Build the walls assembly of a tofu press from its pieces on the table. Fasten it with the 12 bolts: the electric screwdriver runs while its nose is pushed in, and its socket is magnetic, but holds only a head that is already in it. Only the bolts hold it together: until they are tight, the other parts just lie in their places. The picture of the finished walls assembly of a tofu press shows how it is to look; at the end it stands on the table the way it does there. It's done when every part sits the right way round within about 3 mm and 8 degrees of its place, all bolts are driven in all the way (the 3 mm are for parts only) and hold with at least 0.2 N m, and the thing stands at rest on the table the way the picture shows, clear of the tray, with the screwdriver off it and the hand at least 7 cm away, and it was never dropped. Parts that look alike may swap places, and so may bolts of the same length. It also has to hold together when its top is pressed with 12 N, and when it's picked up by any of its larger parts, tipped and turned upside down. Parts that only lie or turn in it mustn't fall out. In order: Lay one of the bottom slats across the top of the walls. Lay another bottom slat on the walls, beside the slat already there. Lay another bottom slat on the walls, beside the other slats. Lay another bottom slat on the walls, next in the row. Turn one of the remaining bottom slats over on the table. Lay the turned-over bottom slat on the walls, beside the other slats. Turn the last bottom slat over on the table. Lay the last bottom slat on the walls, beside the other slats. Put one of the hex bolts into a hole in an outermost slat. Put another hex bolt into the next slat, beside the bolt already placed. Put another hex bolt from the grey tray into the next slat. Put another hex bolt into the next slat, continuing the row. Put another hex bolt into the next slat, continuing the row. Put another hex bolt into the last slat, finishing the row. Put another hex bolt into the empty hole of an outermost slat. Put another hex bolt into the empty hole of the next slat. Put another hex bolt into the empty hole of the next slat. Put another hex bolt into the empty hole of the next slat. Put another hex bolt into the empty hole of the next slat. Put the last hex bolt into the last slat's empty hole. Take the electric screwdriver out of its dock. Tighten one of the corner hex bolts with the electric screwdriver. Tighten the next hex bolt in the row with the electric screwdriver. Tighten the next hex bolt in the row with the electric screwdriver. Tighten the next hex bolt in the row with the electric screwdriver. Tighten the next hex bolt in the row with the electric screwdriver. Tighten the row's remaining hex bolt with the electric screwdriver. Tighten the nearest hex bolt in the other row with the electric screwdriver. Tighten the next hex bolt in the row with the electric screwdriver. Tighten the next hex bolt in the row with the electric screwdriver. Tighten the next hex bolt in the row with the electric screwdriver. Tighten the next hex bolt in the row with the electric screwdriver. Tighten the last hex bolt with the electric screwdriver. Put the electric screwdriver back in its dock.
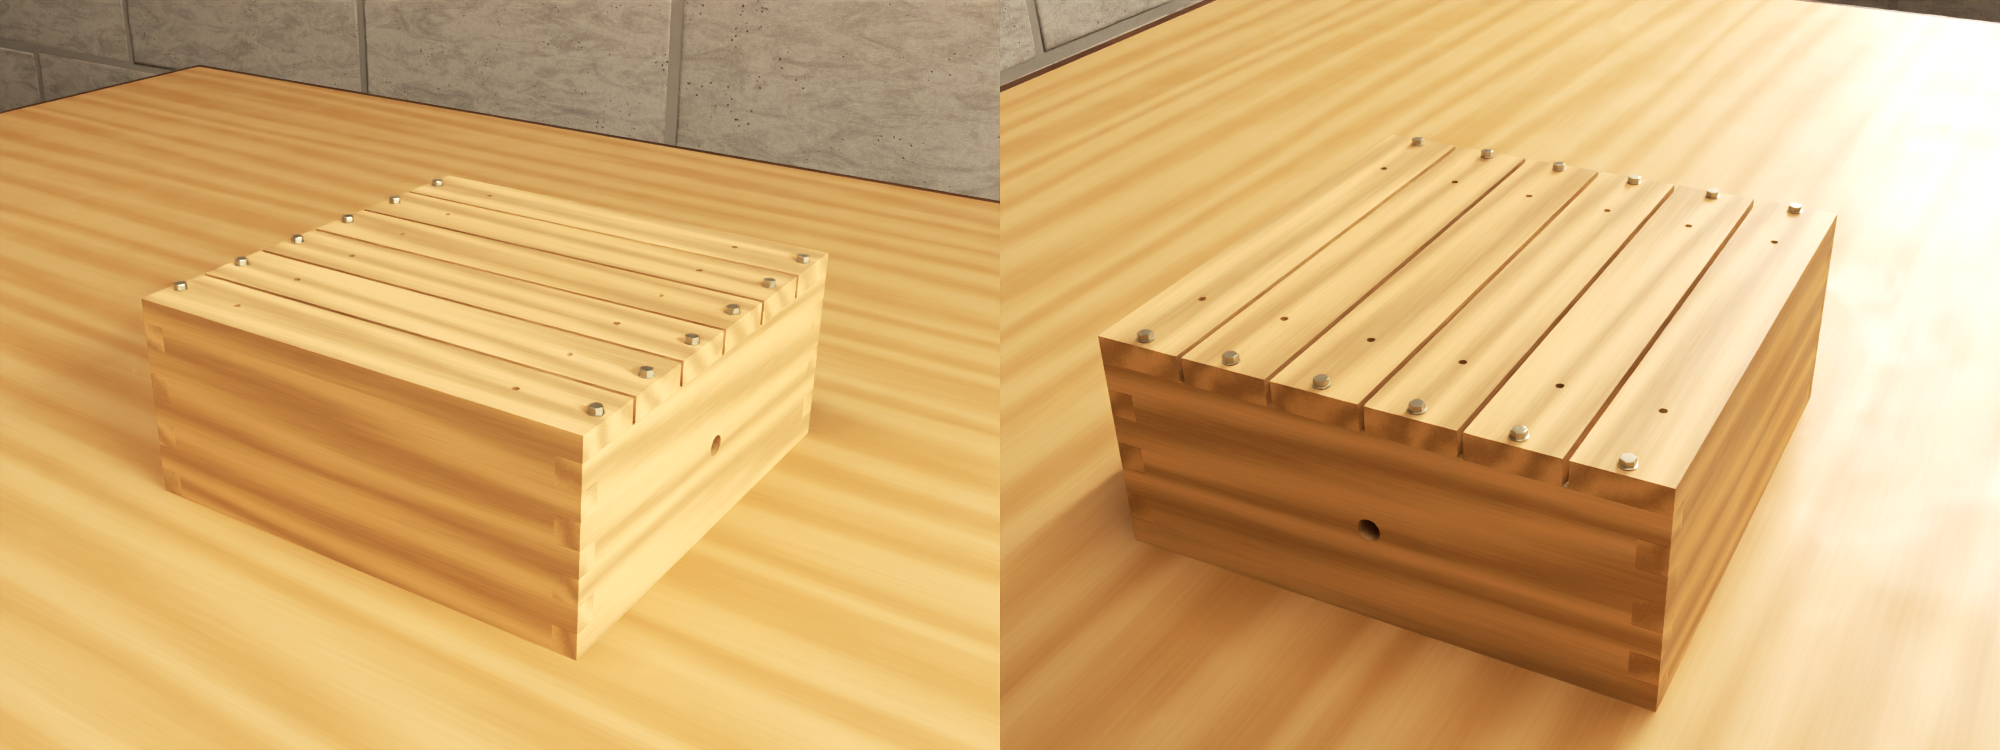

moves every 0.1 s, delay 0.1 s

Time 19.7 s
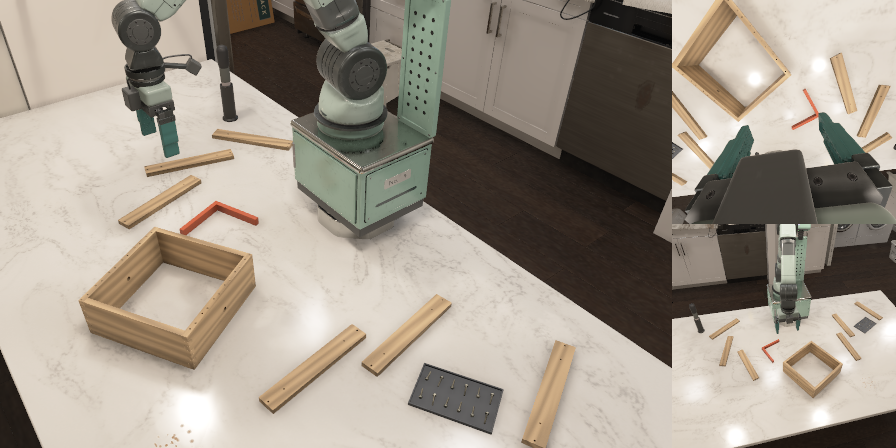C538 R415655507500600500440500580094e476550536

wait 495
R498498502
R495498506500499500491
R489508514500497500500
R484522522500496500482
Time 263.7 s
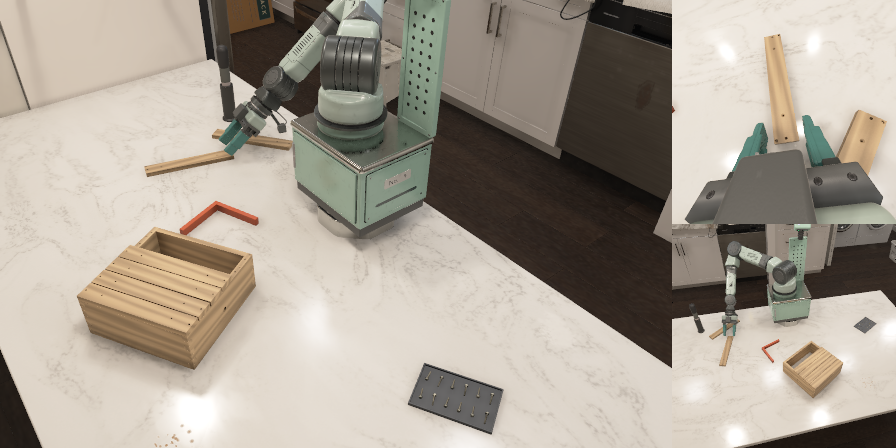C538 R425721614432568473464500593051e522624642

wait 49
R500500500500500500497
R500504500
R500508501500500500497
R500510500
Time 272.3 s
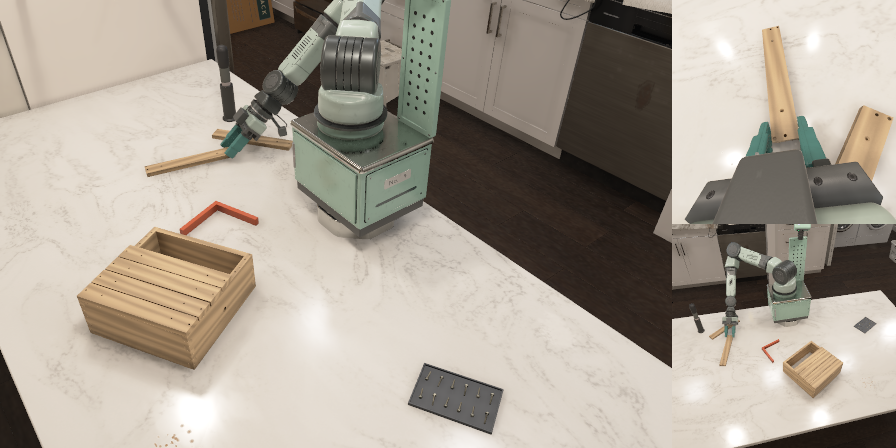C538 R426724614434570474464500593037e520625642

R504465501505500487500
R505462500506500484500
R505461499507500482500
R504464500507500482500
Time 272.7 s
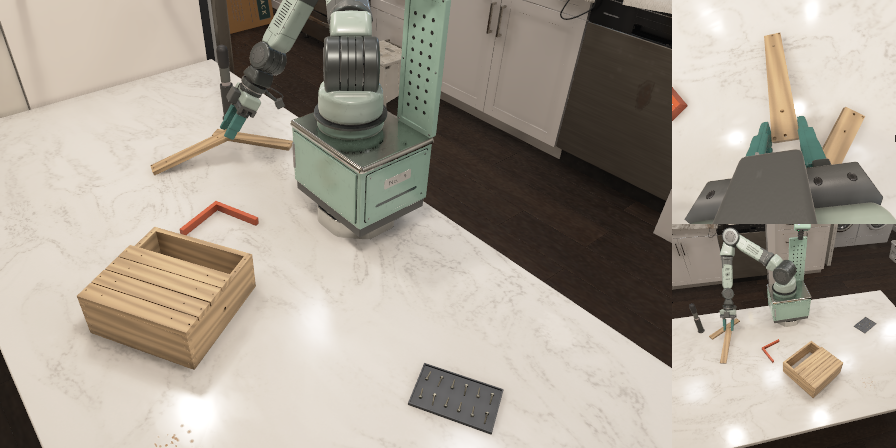C538 R428707614453586482464500593037e500587630

R504465501507500482500
R504467501507499482500
R504469502508499482500
R504471502508500482500
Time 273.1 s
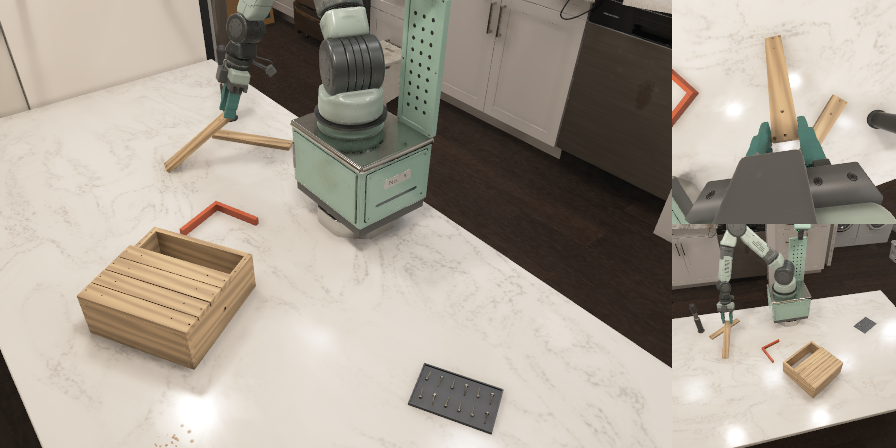C538 R430692614477597491464500593037e484565607

R505472503507500482500
R505474504507500482500
R505474505508500481500
R506475505508500481500
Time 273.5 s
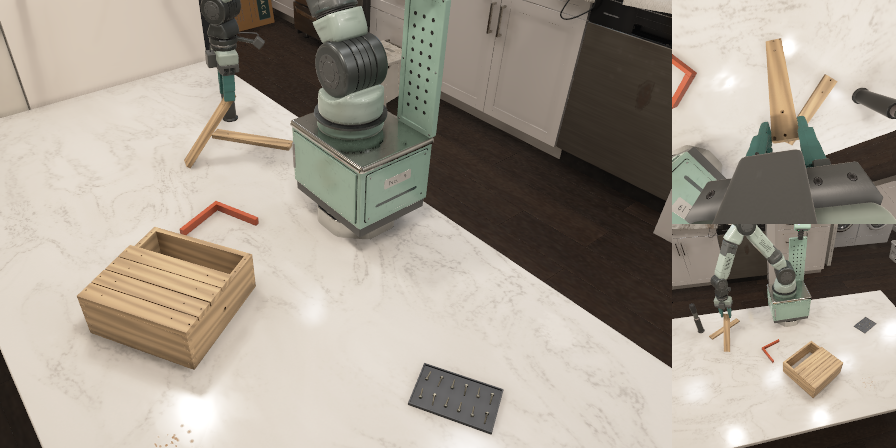C538 R432682615499600500464500593037e477559594

R506477504507500483500
R505481503506500485500
R504485502505500487500
R503489501503500491500
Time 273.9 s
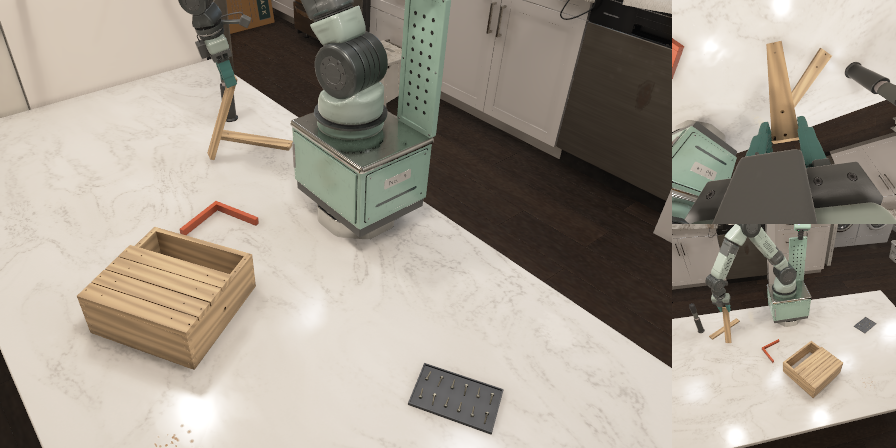C538 R434673617523597509464500593037e471557585

R502493501502500495500
hold
hold
hold
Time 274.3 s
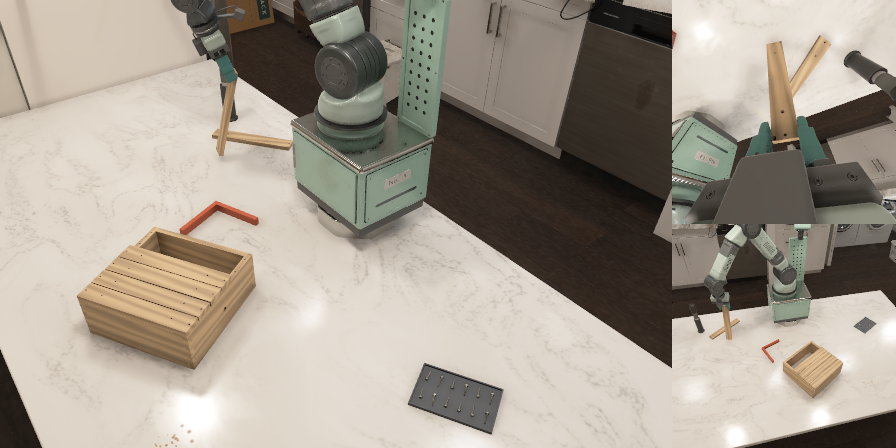C538 R434670617529595511464500593037e469558583

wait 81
R499500499500500498500
R498500499501500496500
R496500499503500493500
R494501498504500489500
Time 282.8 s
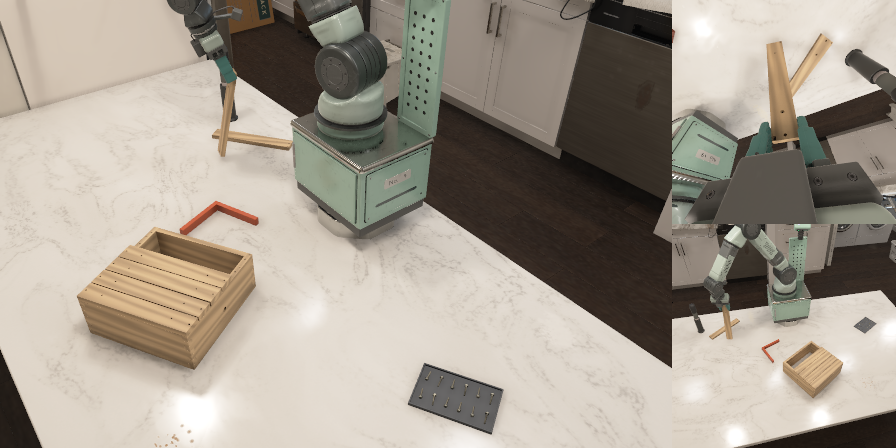C538 R434670616535593513464500593037e466559583

R492503497505500486500
R490503497507500484500
R486505496507500484500
R483507493507500485500
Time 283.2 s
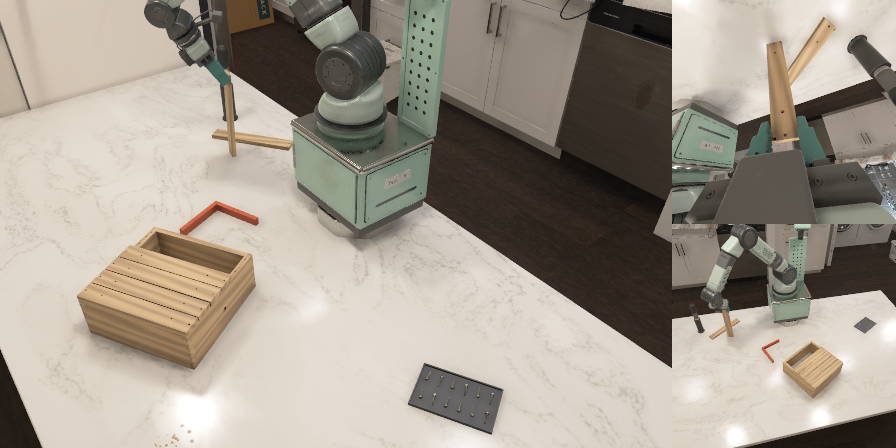C538 R429672615554582520464501593037e453568582

R476509489505500488500
R467509486503500492500
R462509485
R459511484
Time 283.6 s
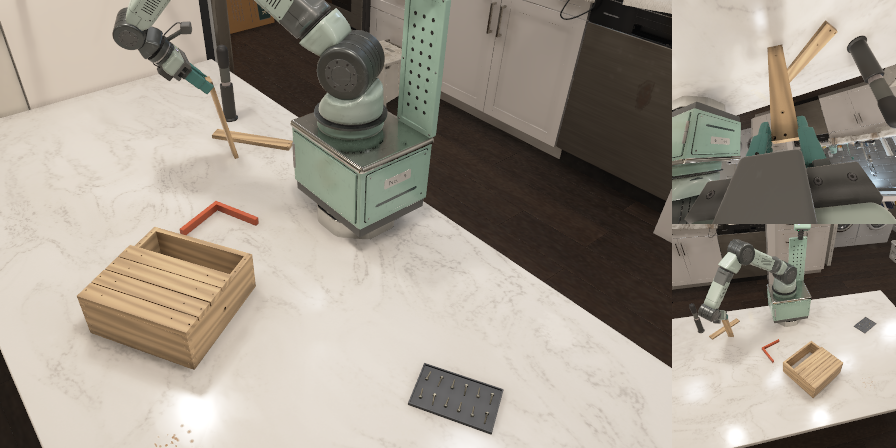C538 R418675611564573524464501593037e442578580

R460514483
R462517483500499501500
R463521484499499503500
R462524485498500504500
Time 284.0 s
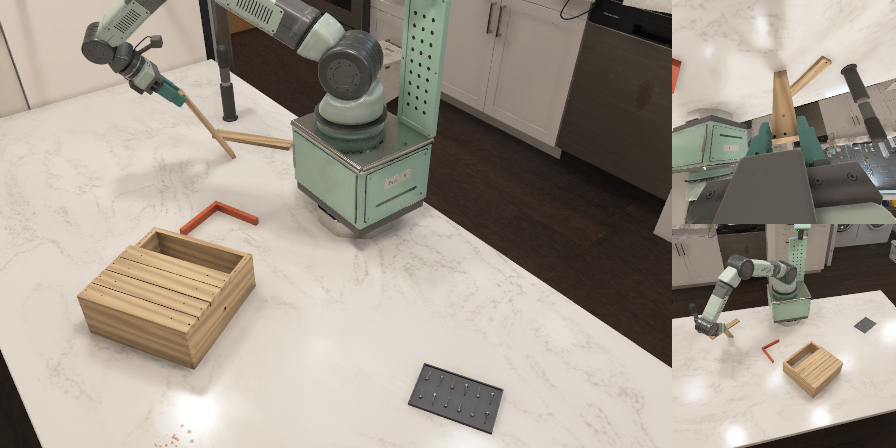C538 R399682603563574524464501593037e430595575

R463528485497500507500
R464533485496500511500
R468536487495500514500
R471538489494500516500
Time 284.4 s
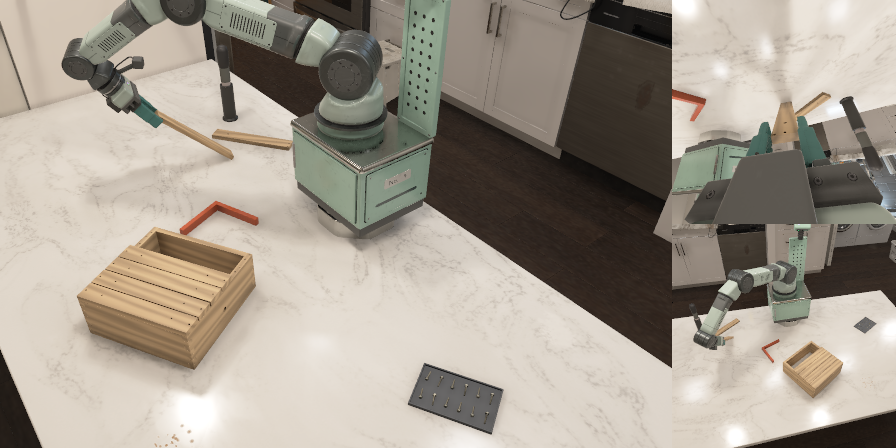C538 R384695597553583520464501593037e424608574

R477537491493500518500
R481535492493500519500
R485533495493500518500
R488531497492500518500
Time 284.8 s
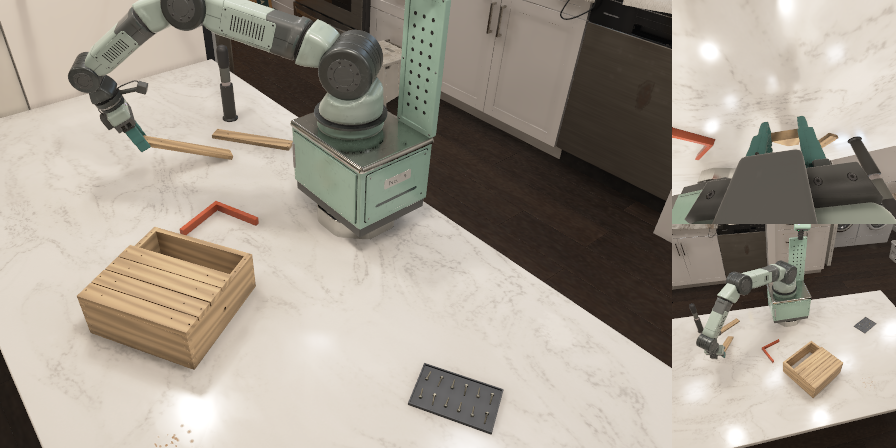C538 R376710594530595512464500593037e425609578

R491530497492500518500
R494527498493500517500e508496521
R496525498494500514500
R497523499495500511500
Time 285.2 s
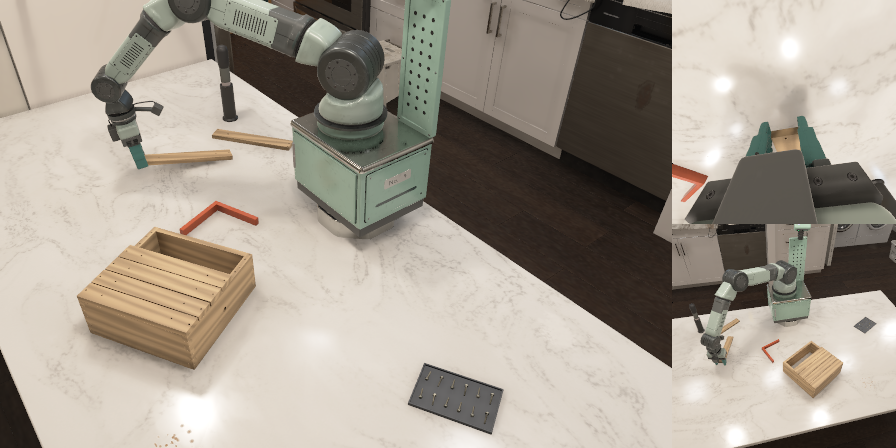C538 R373721593510599503464501593037e427609583

R497519499497500507500
R498514500499500504500
R499509500
hold
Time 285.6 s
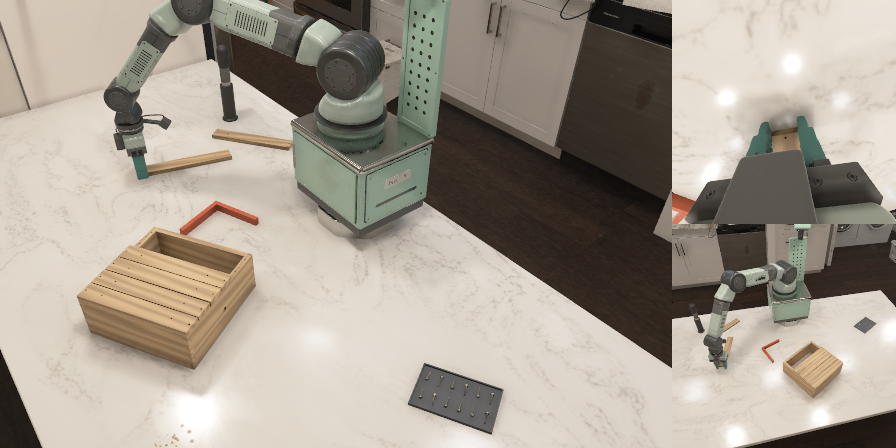C538 R372729593501600500464500593037e428611587

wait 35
R500501500500500500511
hold
hold
R500501501
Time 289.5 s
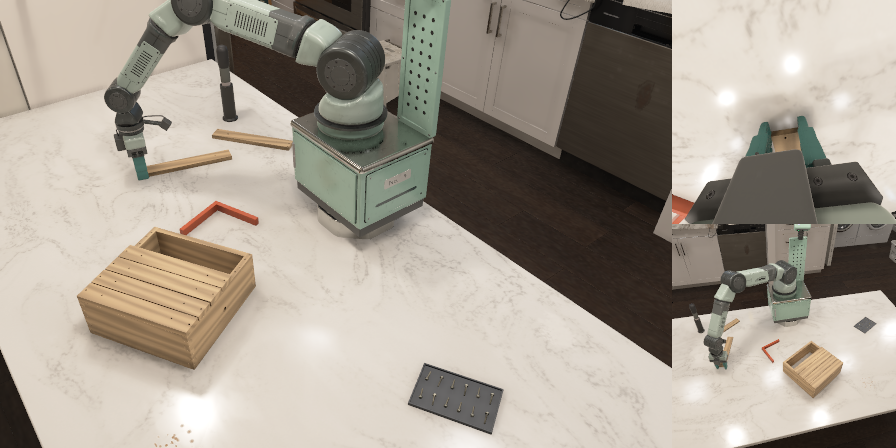C538 R372729592501600500464500593048e428612587

hold
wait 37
R503501502
R510501505
R519500510
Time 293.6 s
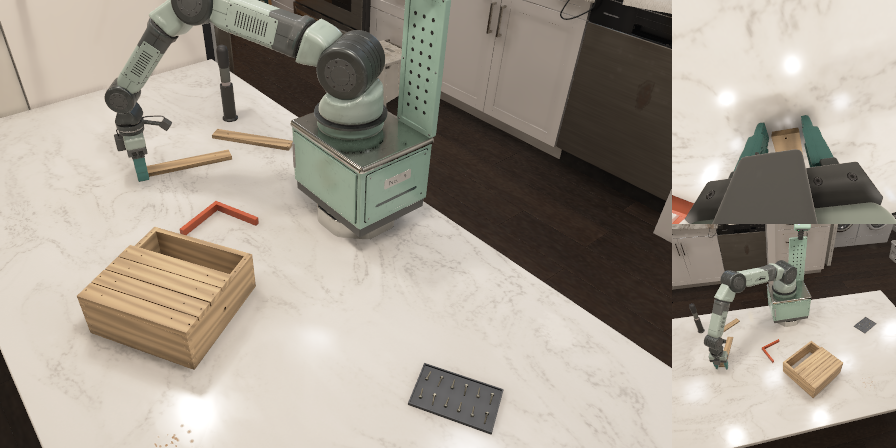C538 R372729593500600500464500593048e428611587

R529499514
R537498517
R543498517
R542498515
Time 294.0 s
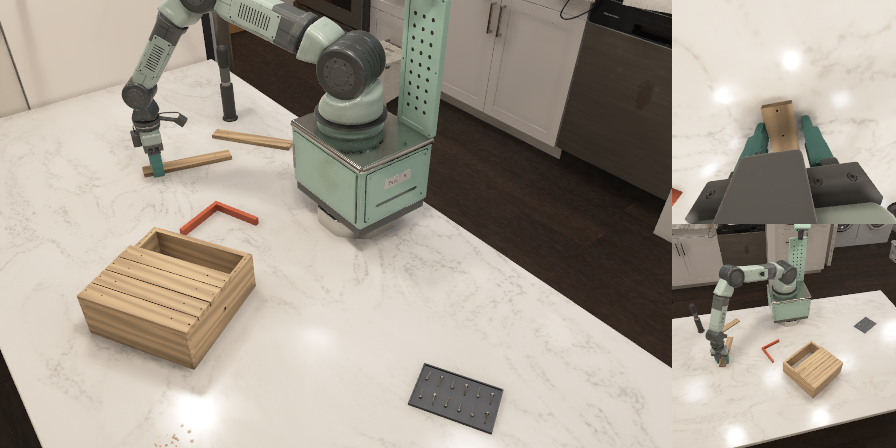C538 R385729599500600500464500593048e434603593

R535498512
R525497508
R516498505500500500500
R508499503
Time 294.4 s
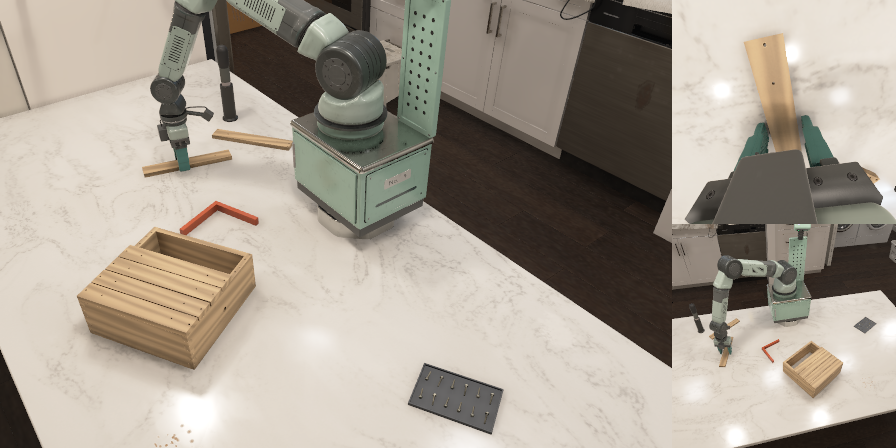C538 R398728603500600500464500593048e438598596

hold
hold
R500500500500500500460
R500500500500500500460
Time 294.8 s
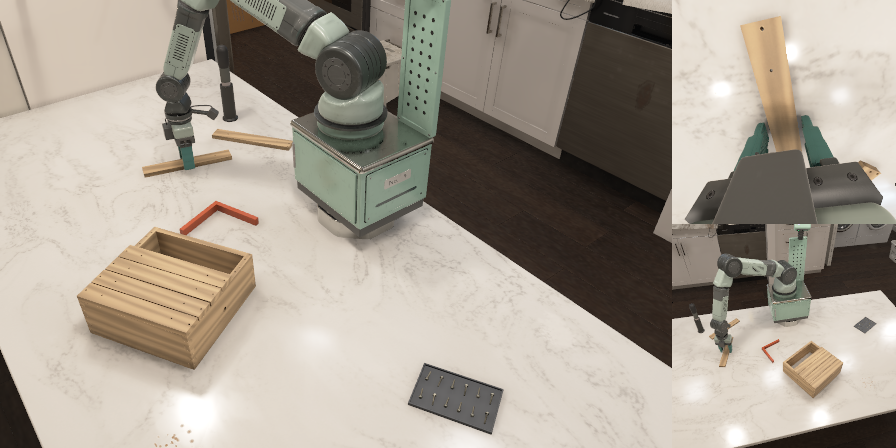C538 R400728604500600500464500593048e439597596

R500500500500500500460
R500500500500500500460
R500500500500500500490
R500500500500500500490
R500500500500500500490
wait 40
R500497499
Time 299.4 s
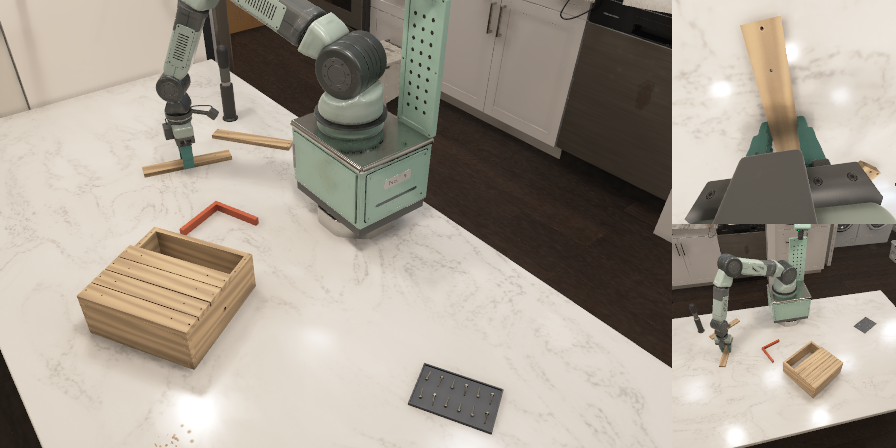C538 R400728604500600500464500593037e439597596

R500491497
R501484491500501500500
R504478480500503501500
R508475468499505501500
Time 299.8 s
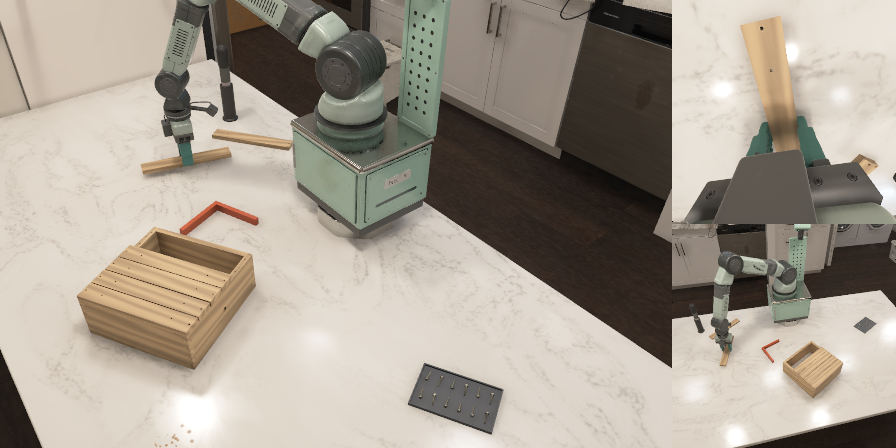C538 R401723601500600500465500594037e439594595

R510473460499506501500
R513471455499506501500
R514472456499506501500
R516474455499507501500
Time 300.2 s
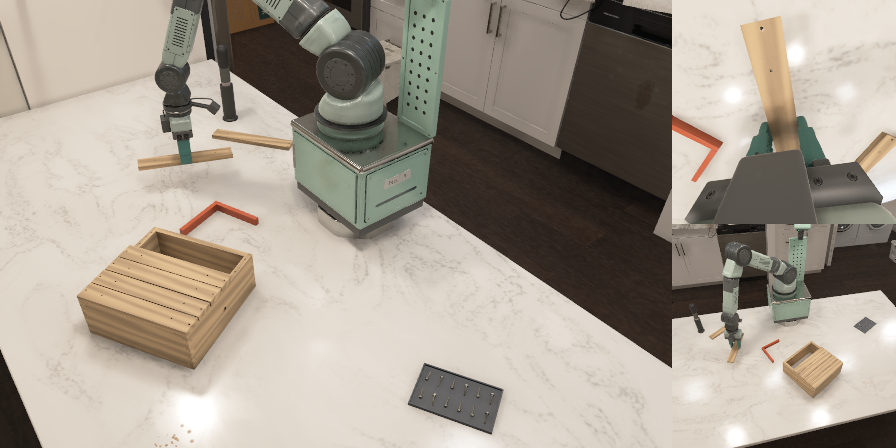C538 R406710581497600499474500597037e443578580

R518476456499508501500
R519478456499508501500
R517481454498508501500
R516483451498509501500
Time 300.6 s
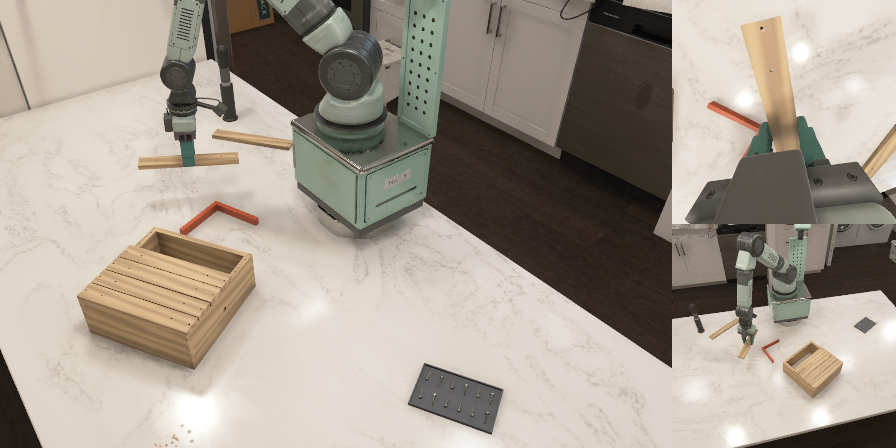C538 R412701565495600499485501599037e447569568

R517485449497510500500
R516488448497511501500
R514494448497511501500
R513500448496511500500
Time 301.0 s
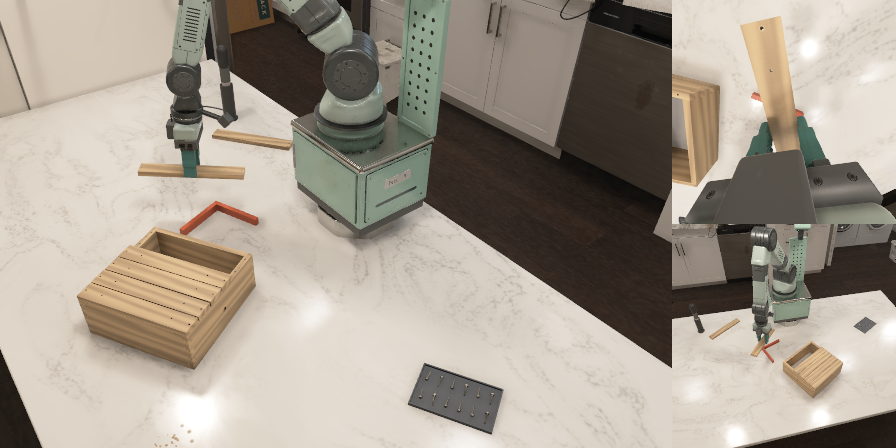C538 R419696543493600496500504600037e453562554

R512502447496511500500
R511502445496511500500
R508501446496511499500
R504501446495511499500
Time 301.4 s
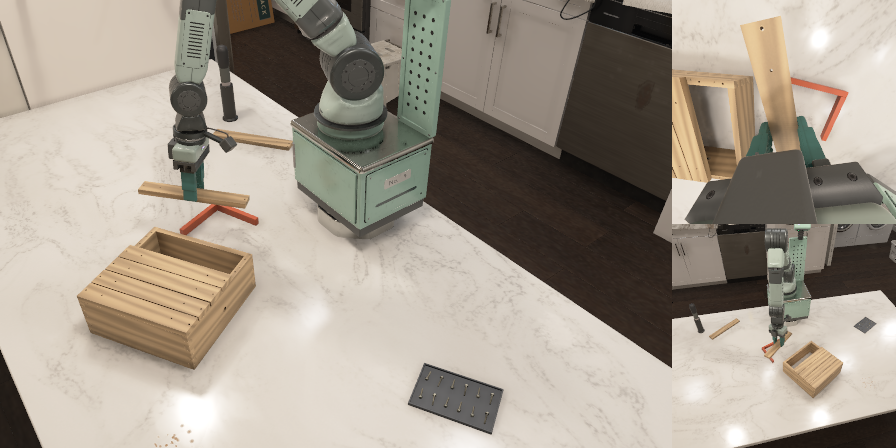C538 R424696517492599491519510598037e455562535

R502502446496510499500
R501503447496509498500
R501503449496508498500
R502505453497507498500
